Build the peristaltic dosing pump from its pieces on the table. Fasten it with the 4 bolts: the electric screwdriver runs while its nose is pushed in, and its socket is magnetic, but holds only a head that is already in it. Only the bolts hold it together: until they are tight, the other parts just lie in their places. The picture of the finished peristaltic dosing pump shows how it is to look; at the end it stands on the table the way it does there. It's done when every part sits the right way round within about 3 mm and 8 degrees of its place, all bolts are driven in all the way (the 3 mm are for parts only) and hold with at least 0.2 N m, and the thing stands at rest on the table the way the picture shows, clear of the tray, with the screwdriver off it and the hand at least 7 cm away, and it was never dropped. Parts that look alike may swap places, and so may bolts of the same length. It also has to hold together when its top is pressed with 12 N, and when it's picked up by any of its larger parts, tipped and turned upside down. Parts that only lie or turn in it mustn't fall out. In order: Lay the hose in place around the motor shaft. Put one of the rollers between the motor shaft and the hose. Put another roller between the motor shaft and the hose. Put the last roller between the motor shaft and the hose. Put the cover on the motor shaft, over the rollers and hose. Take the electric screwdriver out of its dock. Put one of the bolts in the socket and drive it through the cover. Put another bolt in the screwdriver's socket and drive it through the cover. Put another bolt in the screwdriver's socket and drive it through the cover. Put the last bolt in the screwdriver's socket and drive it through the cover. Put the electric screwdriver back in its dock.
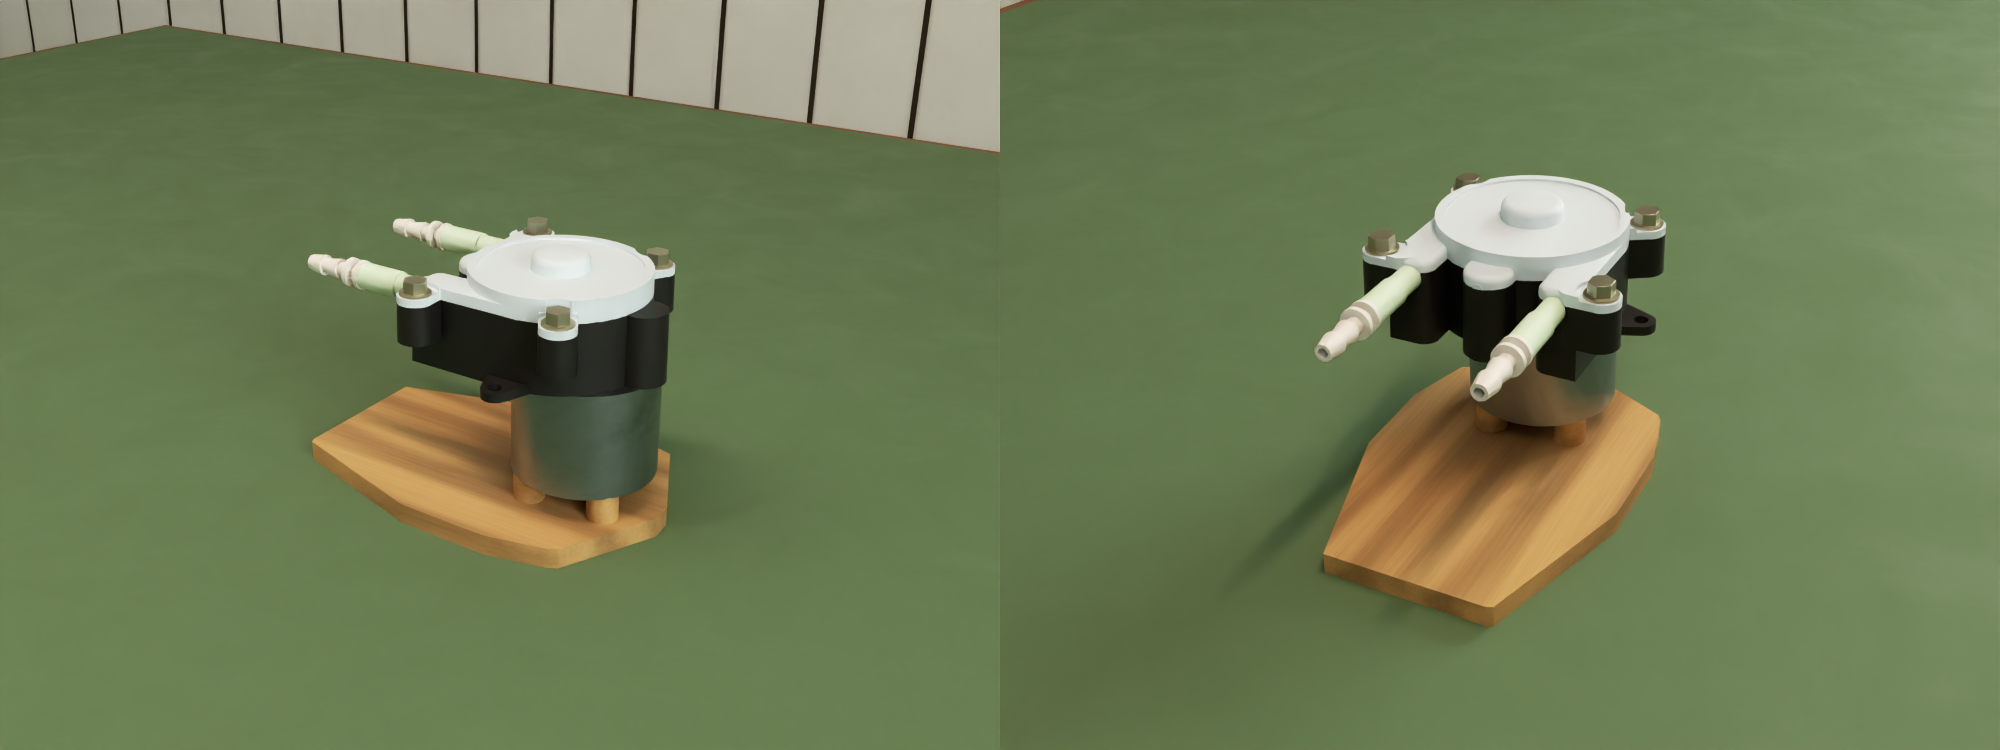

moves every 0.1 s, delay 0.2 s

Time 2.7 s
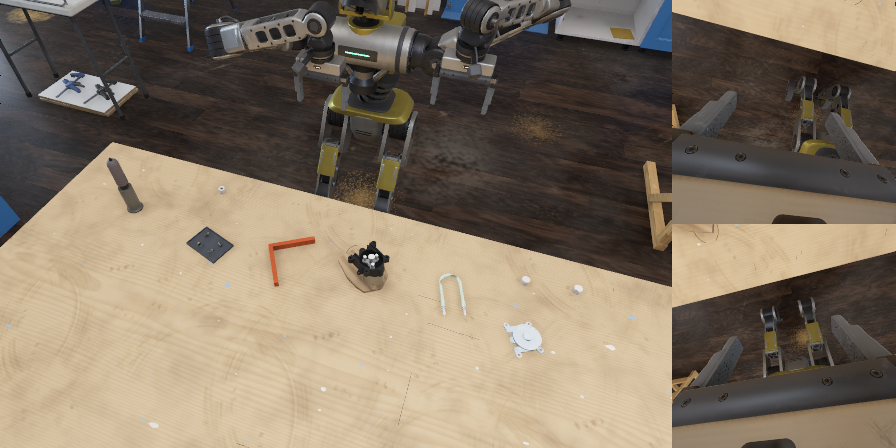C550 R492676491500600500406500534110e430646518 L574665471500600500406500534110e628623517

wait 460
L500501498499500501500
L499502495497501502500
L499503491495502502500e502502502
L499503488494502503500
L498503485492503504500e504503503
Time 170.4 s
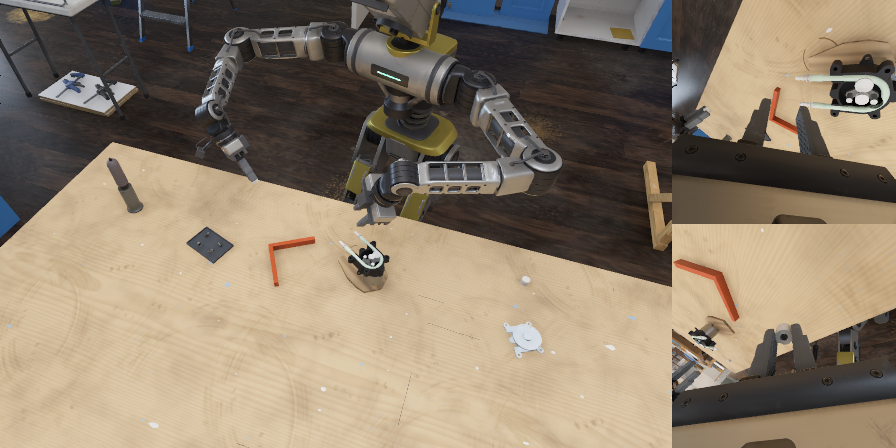C550 R442733481550578464467557575019e428677570 L514716431458586530512538408032e608669420

R538483488494510471500 L478494527503515529500
R538483488496508470500 L480498527502513529507
R539479488496507470500 L481498526501511530500
R539479489496505471500e502514498 L482500527501510531500
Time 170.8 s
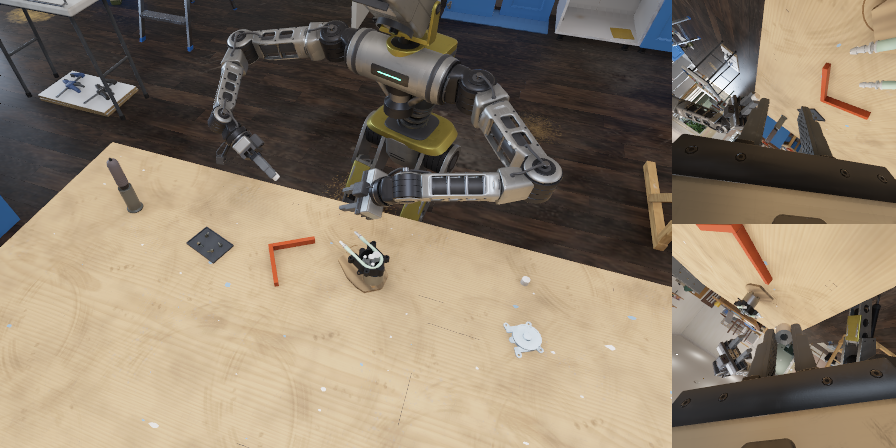C550 R461724475572544447511569572019e430682574 L503713444434558548471539413039e611680422

R535480490496504472500 L483502526500509531500
R528482492497502476500 L483503525499507531505
R521487495498501481500 L482503525498505532500
R514492497499501487500 L481502524498503528500
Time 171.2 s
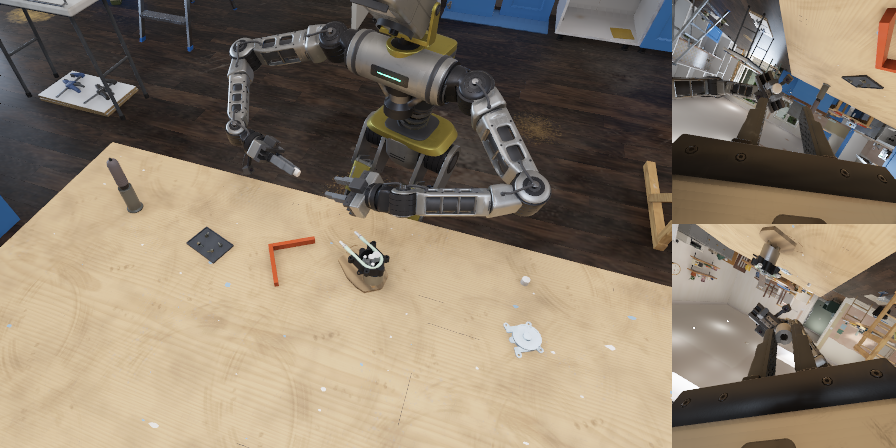C550 R474717472580514441539563567019e430687573 L497713453423529557448523418044e611692425

R507496499499500493500 L481501522499501520500
R503498500 L483500518500500512503
R501500500500500499500 L487501513500500505500
L492500507
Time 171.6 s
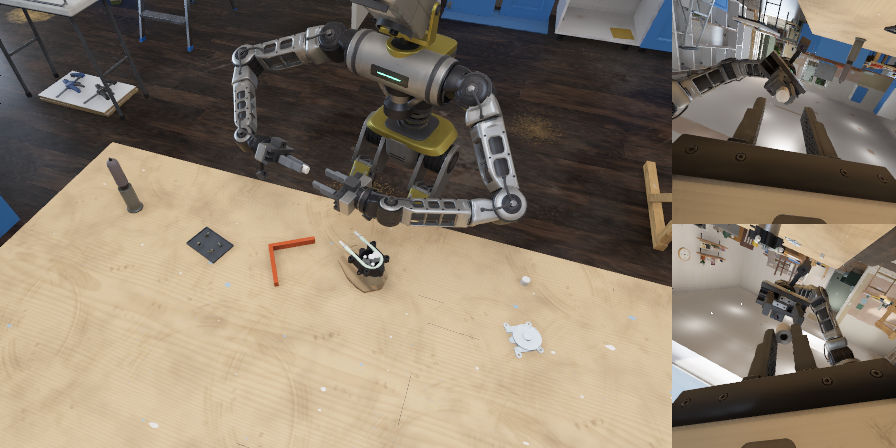C550 R479714470580500440549557566019e431692572 L489714463420502560440502420047e606711433

L496500503
hold
hold
hold
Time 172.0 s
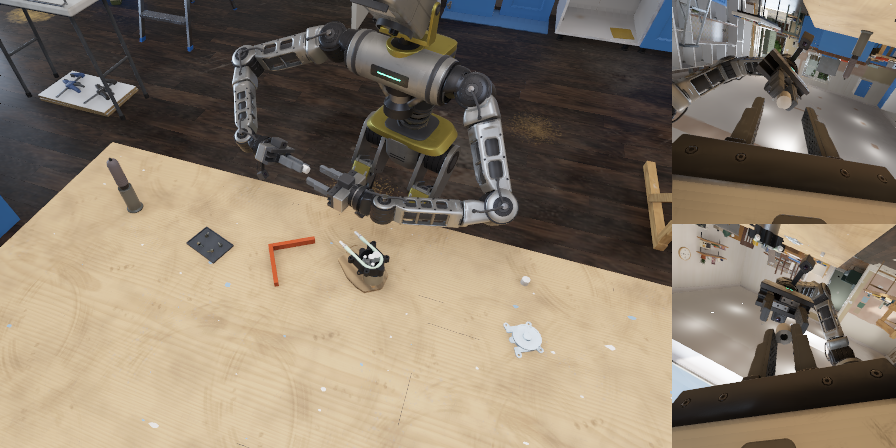C550 R479714470580499440550557566019e432692572 L486714466420500559441500420047e602714434

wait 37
L499500501500500500494
L495499503499501500500
L491499506499501500493
L489499508
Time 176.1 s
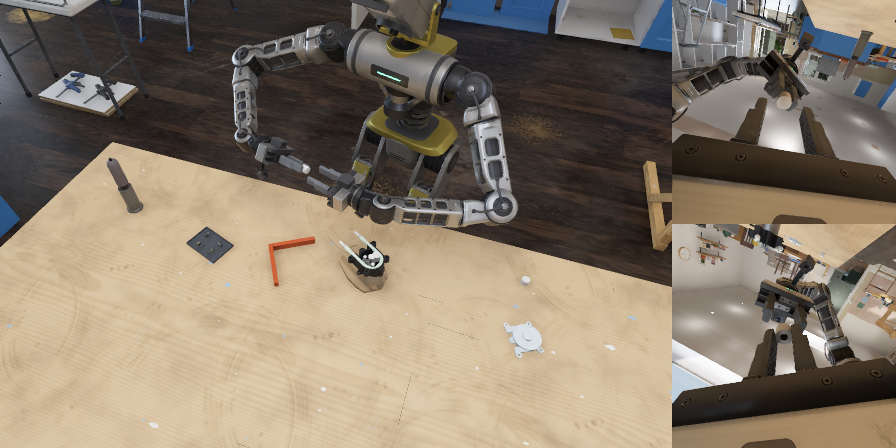C550 R479714470580499440550557566019e432692572 L485714466420500560440500420041e602714434

L490499507
L493499505
L496500503
hold
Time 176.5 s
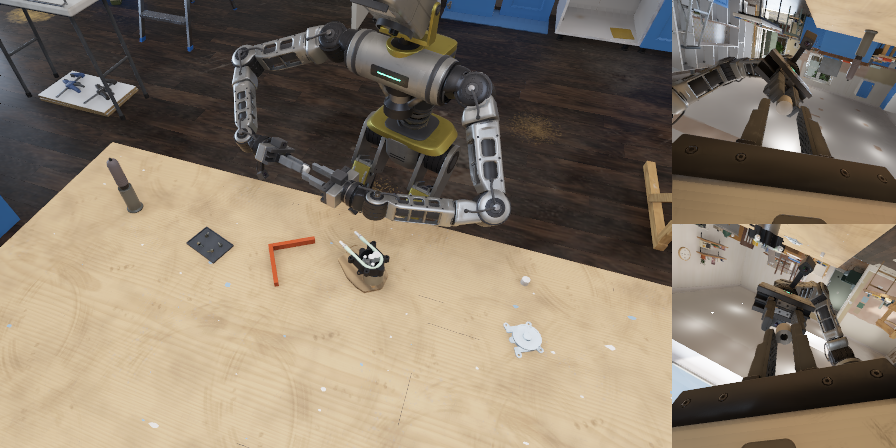C550 R479714470580499440550557566019e432692572 L481713469420501560440500420034e597714433

L500500500500500500503
L500500500500500500477
hold
L500500500
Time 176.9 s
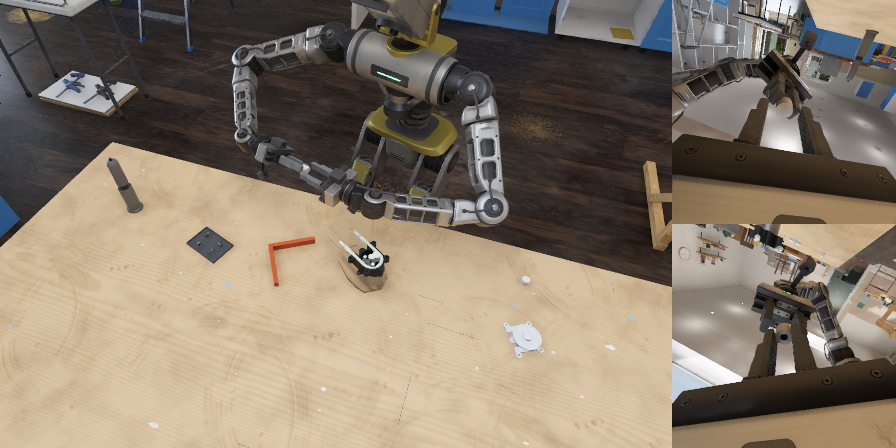C550 R479714470580499440550557566019e432692572 L481713470420501560440500420037e596714433

hold
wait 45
R500500500500500500514
hold
hold
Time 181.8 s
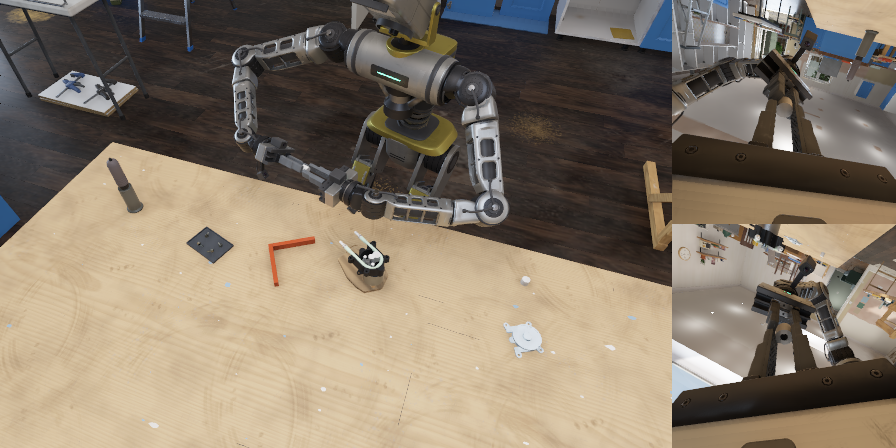C550 R479714470580499440550557566019e432692572 L481713470420501560440500420019e597714433

hold
R498500502 L504500496
R494500505 L512500490499500499500
R486500511501500501500 L518500481493501496500
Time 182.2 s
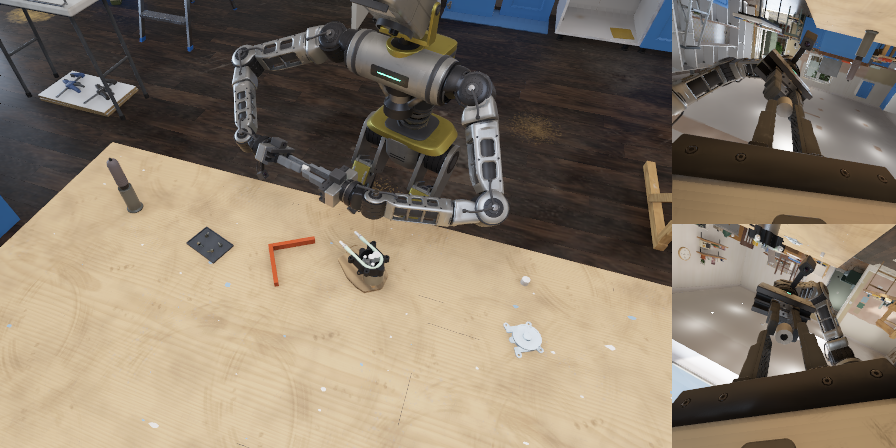C550 R479714470580499440550557566033e432692572 L481713470420501560440500420019e597714433

R479500516502500502500 L521500472484501492500e518461479
R478499518506500507500 L522499467476502488500
R485496516512500515500 L523498465473503486500
R493493514517500521504 L523497464473505485500
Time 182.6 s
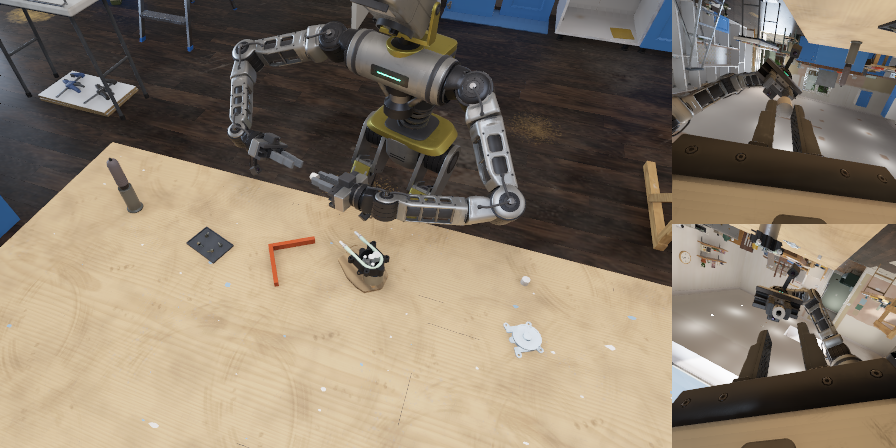C550 R472714477580505440547556568033e432687578 L489713458422522559438489422019e605700426

R496491514520500524500 L523497463473506485500
R495491514521500525500 L524499462473507485500
R494491515521501525500 L525501461474508484500
R493491515521501525500 L525503461475509483500
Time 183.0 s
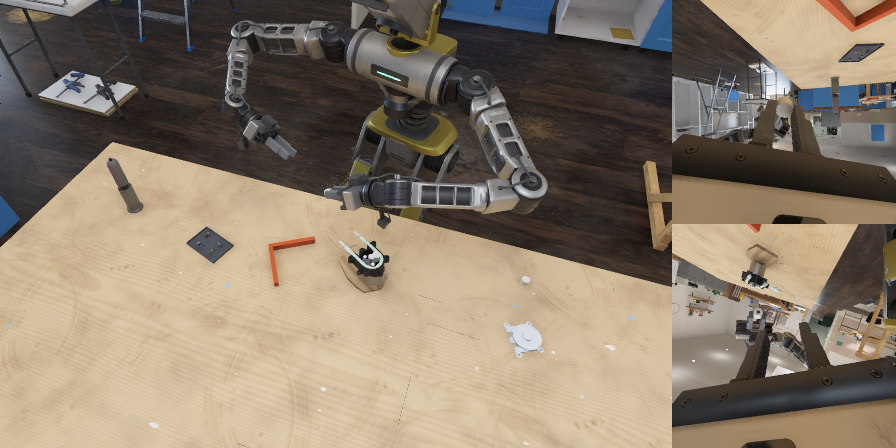C550 R469711482573542446531550581037e431678583 L498712445433555550430476433019e607686422

R491490515521502526500 L525506463476511483500
R491489516521502526500e494481481 L525510464477512482500
R491488516520502526500 L525513463478512481500
R492486516520502525504 L526514463478513481500
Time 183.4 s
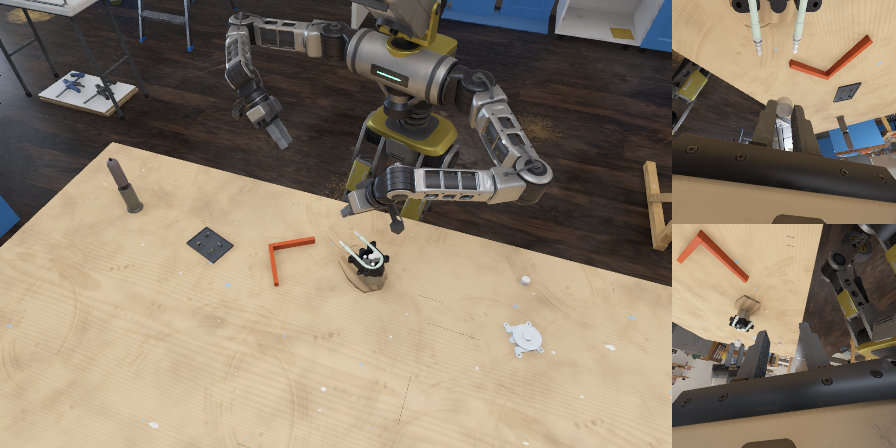C550 R466706489549579464517532593037e430671581 L509714428456584532415474454019e605676420

R492486516519502524500e496479467 L527516462480514480500
R494486514517501521500 L524515465483513481500
R495489511514501517500 L518516474486510484500
R496493508509501512500 L511516484491507489500
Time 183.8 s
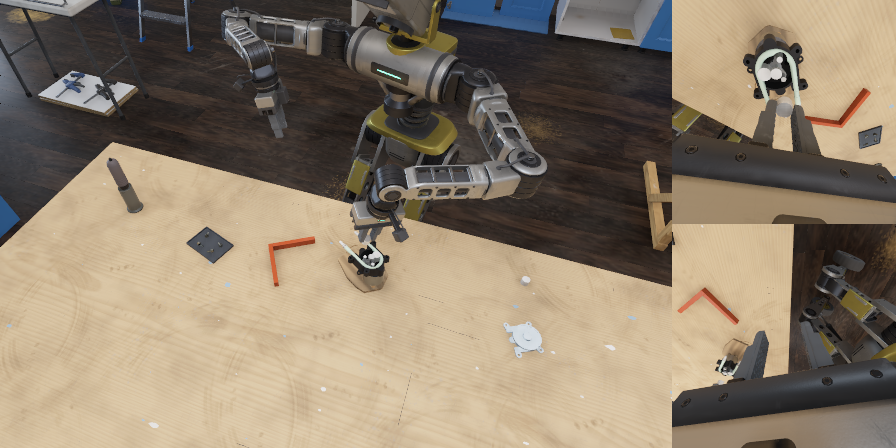C550 R462700496515598488512510599041e428662569 L520720412487599509403489477019e600670419

R498497505505500506500 L504517493
R500499502502500502503 L500513499499501499500
L499507501
R500500500500500500496
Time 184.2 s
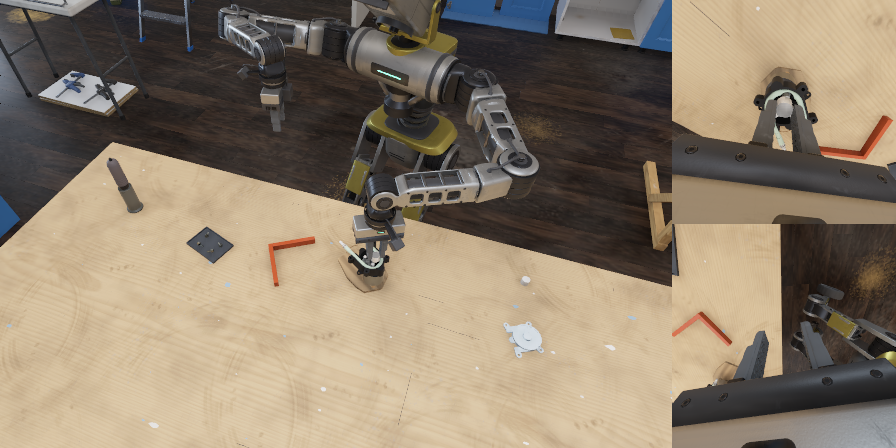C550 R461698499500600500512500599041e428657561 L525727406500600499401500485019e596670418

hold
hold
hold
hold
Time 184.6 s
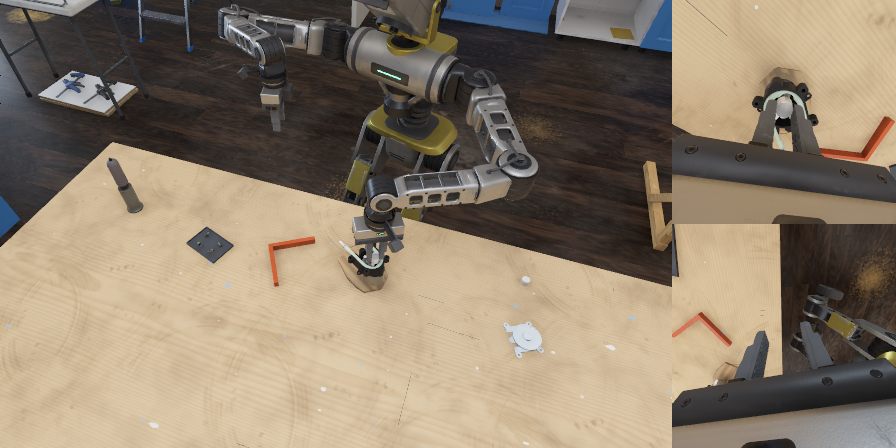C550 R461698499500600500513500599041e428657561 L524727406500600499401500486019e596671418

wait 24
L499501500
L498503499
L497506499
L498507500
L499507501
L500506501
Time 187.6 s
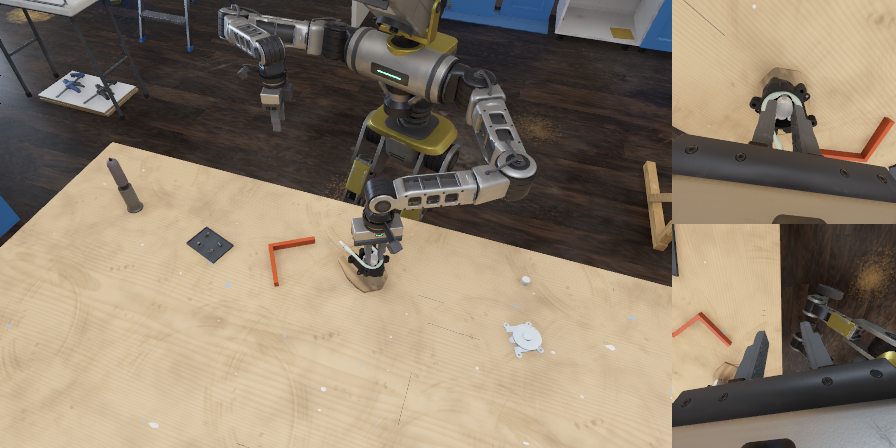C550 R461698499500600500513500599041e428657561 L523729406500600499401500486019e595672418

L499505501
L499505500
L499505500
R500500500 L500506500
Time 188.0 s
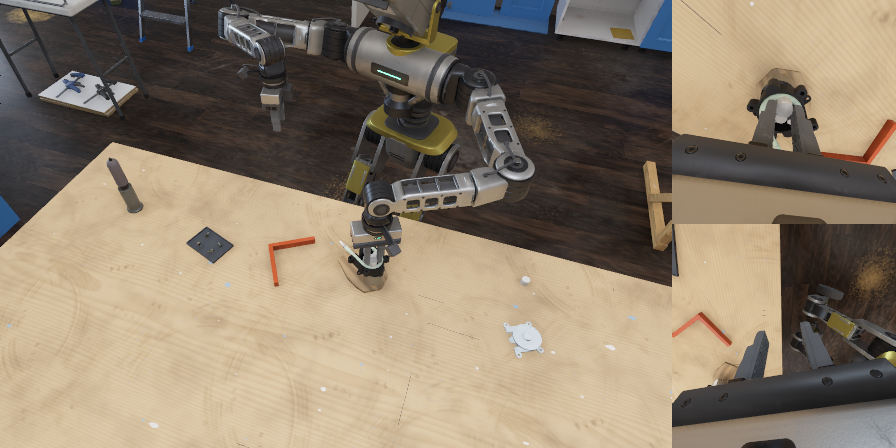C550 R461698498500600500512500599041e428657561 L523731406500600499401500486019e594672418

L500506500
L499506500
L498505500
L498504500
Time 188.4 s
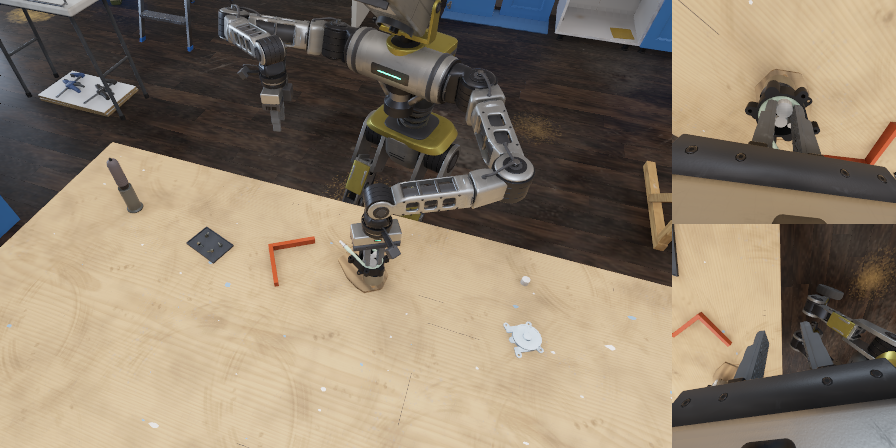C550 R461698499500600500513500599041e428657561 L523733406500600499401500486019e594673418

hold
L499500500500500500500
hold
hold
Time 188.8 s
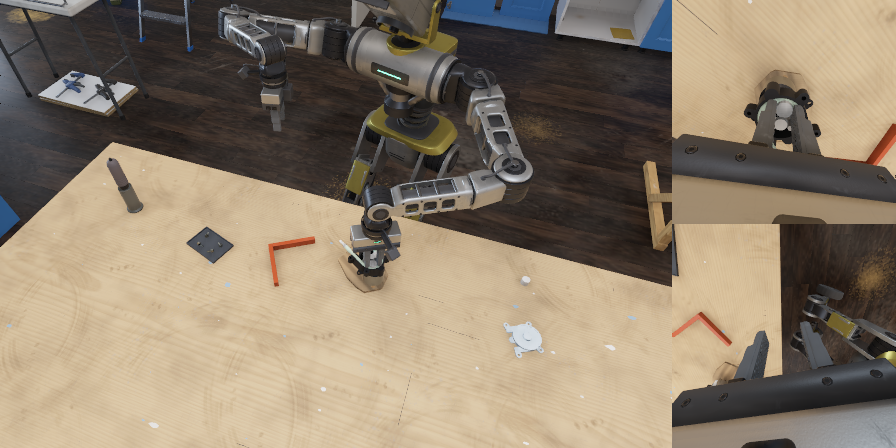C550 R461698499500600500512500599041e428657561 L523735406500600499401500486019e594674418

hold
hold
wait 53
L499500500500500501515
L498500500500500501508
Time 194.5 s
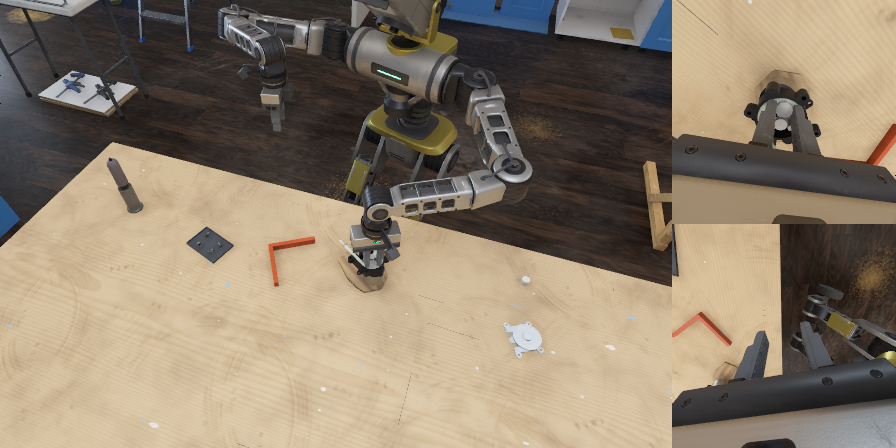C550 R461698499500600500513500599041e428657561 L523735406501600499401500486019e594674418

hold
hold
hold
L500495500
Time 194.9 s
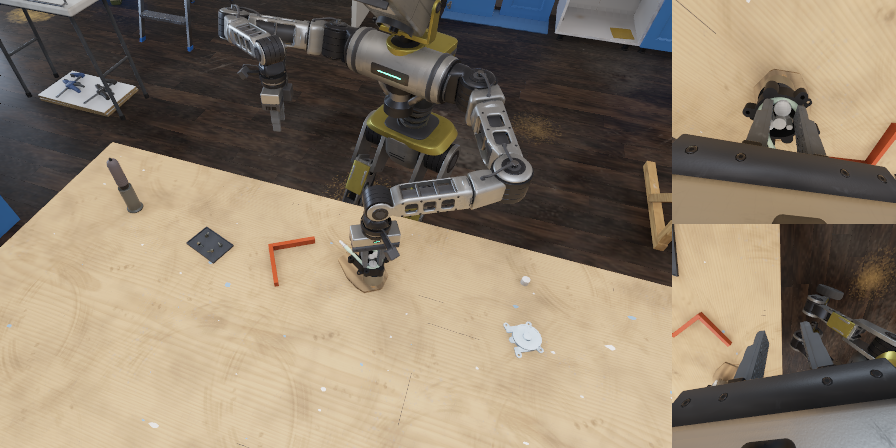C550 R461698499500600500513500599041e428657561 L523735406500600499401500486027e594674418

L501488500
L504479500500498500500
L508474500500495500500
L520478501500486500500
